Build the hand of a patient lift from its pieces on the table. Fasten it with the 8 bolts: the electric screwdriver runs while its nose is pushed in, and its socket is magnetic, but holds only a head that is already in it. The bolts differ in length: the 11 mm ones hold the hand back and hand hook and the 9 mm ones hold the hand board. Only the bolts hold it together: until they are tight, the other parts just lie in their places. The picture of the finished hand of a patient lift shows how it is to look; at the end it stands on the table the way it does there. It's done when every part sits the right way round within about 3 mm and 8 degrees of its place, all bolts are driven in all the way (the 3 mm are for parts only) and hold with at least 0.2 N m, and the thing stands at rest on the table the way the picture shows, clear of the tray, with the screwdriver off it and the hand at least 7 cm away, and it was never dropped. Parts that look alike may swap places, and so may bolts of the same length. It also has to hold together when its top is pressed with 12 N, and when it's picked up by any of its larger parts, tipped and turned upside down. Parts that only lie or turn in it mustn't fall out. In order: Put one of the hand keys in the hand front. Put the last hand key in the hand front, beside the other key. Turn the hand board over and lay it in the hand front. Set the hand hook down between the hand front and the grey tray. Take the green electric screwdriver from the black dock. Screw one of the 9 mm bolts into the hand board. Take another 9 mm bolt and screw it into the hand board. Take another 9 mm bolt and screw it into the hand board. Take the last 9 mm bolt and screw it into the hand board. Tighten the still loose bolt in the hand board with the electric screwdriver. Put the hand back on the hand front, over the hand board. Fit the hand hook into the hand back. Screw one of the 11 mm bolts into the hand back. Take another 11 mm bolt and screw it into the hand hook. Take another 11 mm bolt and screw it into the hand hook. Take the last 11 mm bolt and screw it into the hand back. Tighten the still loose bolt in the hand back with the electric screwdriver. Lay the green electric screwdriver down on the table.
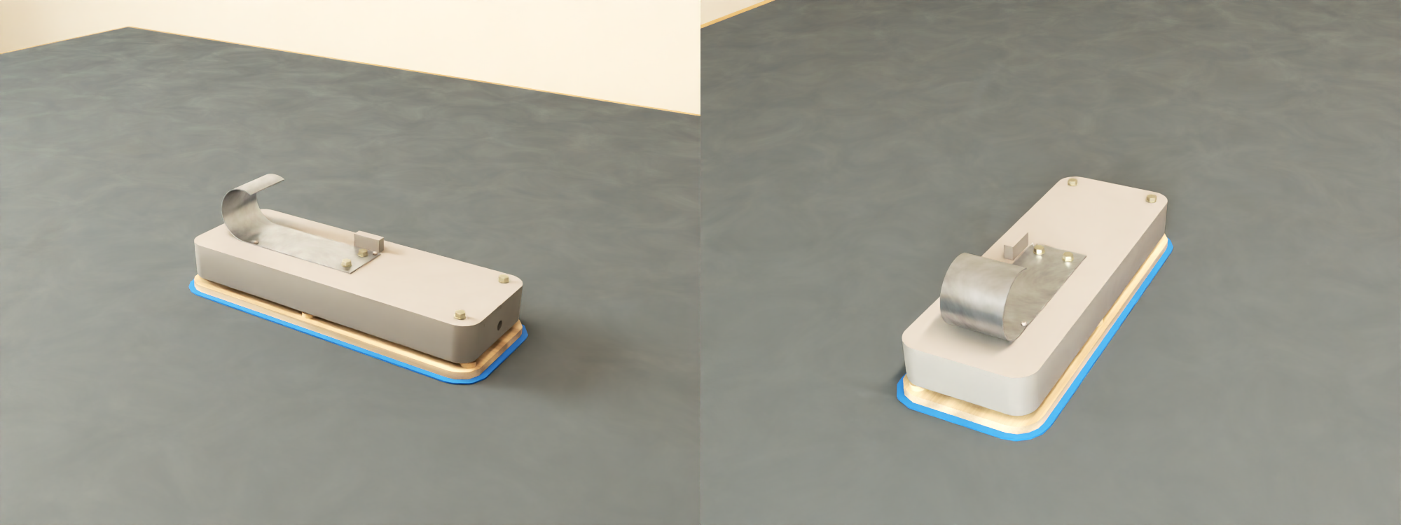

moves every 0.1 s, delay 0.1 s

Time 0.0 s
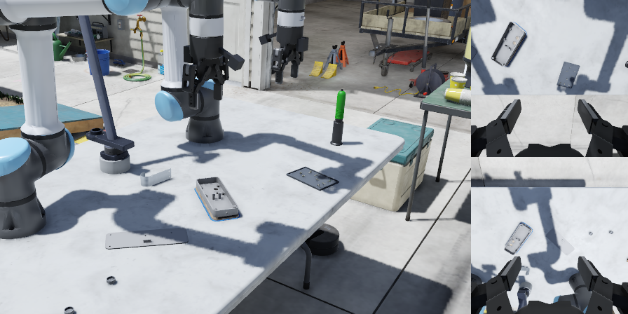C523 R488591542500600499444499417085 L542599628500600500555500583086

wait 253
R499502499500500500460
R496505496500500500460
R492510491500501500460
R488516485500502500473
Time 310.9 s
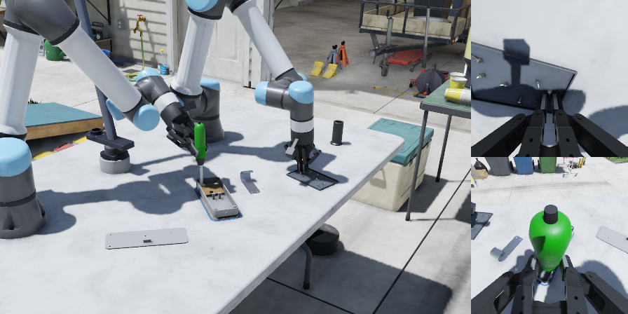C523 R478651615559560447433500426032 L562681653511598518415499553008

hold
L500501500
R500503500
hold
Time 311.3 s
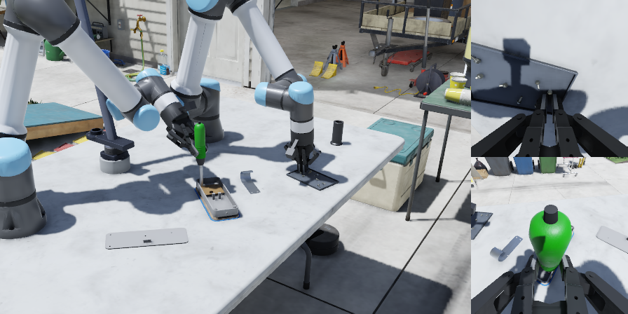C523 R478651615559560447433500426032 L562682653511598518415500553008

hold
hold
hold
hold
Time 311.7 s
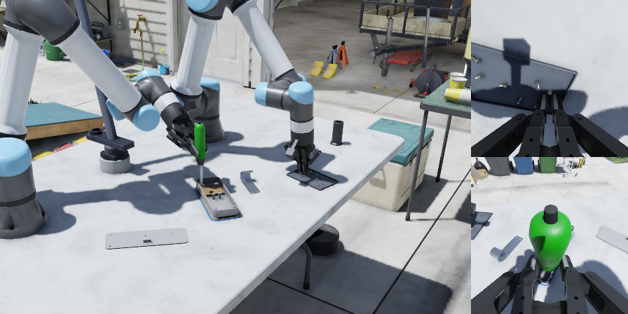C523 R478651615559560447433500426032 L562682653511598518415500553008

hold
hold
R500502500500498501500
R500501500500497501500
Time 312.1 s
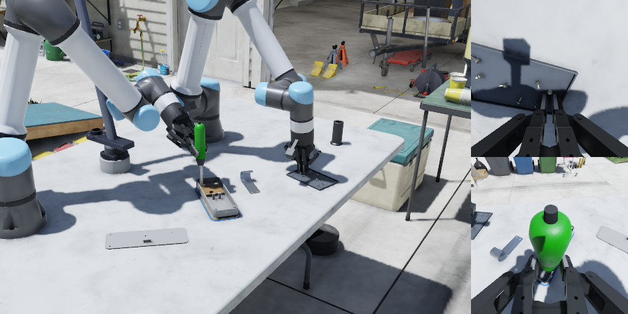C523 R478652615559560447433500426032 L562682653511598518415500553008

R499500499501497501500
hold
R499501500500498501500
hold
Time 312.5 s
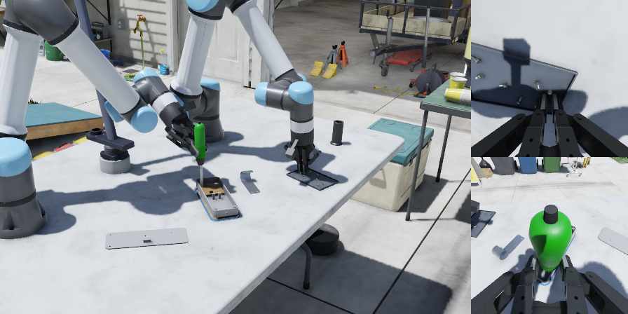C523 R478651614561561449436500423032 L562682653511598518415500553008

hold
hold
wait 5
L500501500500500500495
R500501500
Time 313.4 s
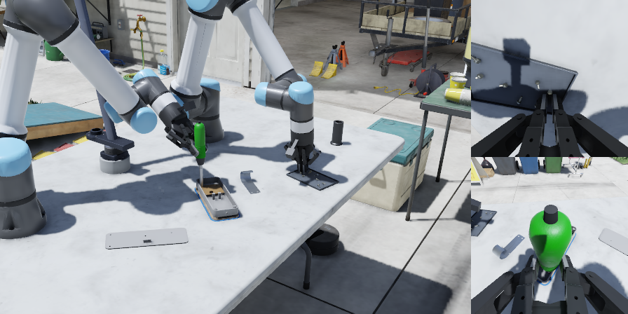C523 R478651614562560450437500422032 L562682653511598518415500553008

hold
hold
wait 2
R500500500
hold
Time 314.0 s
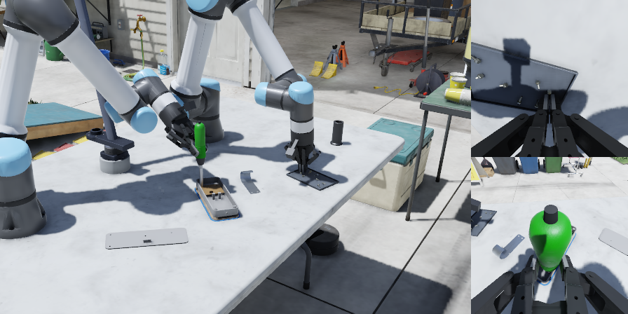C523 R478651614562561450437500422032 L562682653511598518415500553002

R500499501
hold
R500498500
R500496500
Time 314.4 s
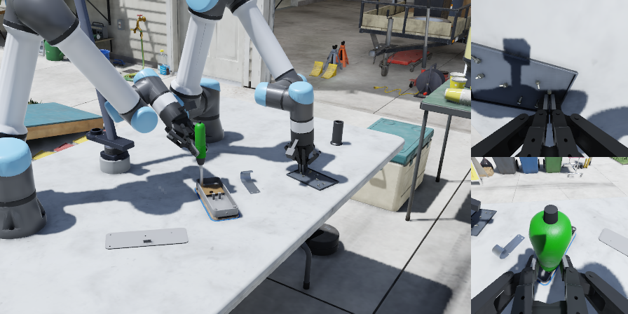C523 R478651615561561450437499422032 L562682653511598518415500553002

R500494500
R500494500
R500495500
R500496500
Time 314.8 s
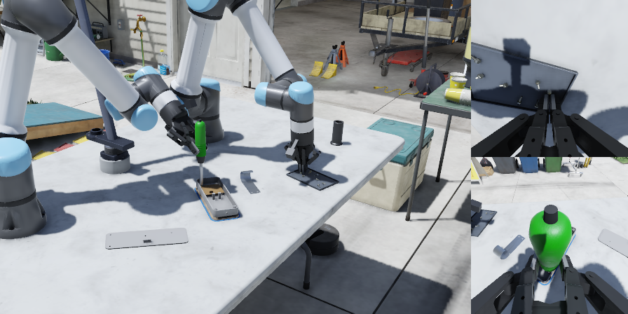C523 R478649614561561450437499422032 L562682653511598518415500553002

R500497500
hold
hold
hold
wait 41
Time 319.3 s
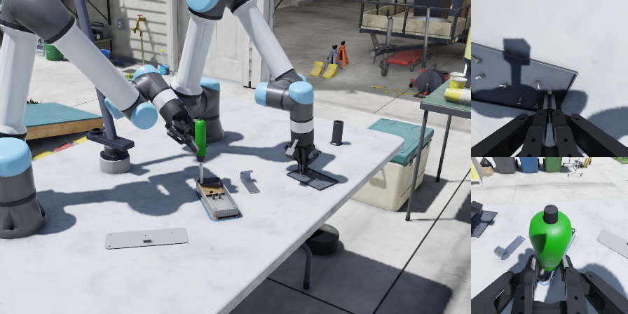C523 R479648614561561450437499422032 L562682653511598518415500553002

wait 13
L500498500
L499493500
L498488499498500502500
L497483497496500504500
L494481495494500507500
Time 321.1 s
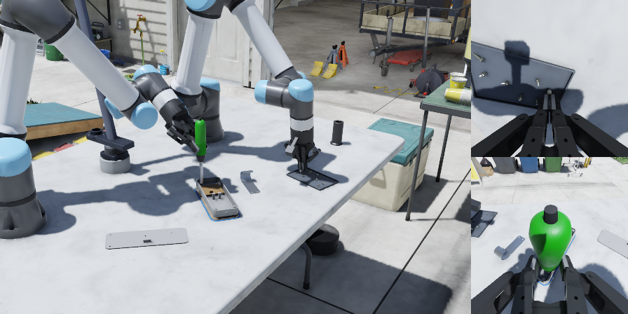C523 R479648614561561450437499422032 L562678652509598516415499553002

L491480493492500509500
L489482492490500511500
L487484491488501513500
L486486490487501514500
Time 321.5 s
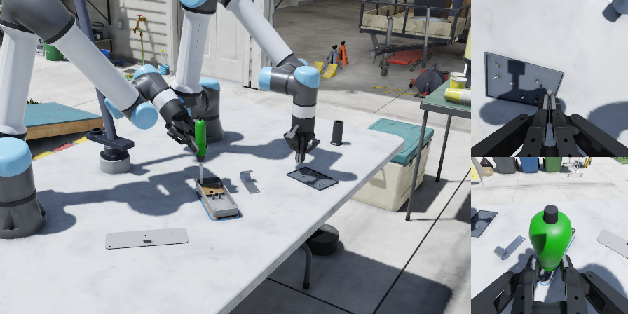C523 R479648614561561450437499422032 L558671650498600505416496553002

L486487490487500513500
L485488490487499512500
L485491489486499512500
L484494488485499512500
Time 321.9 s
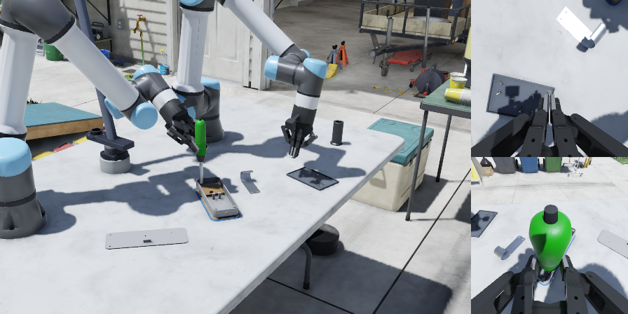C523 R479648614561561450437499422032 L552665645480597486417491555002

L483497487484499511500
L482499486484498510500
L482500486484497510500
L483500487484497509500
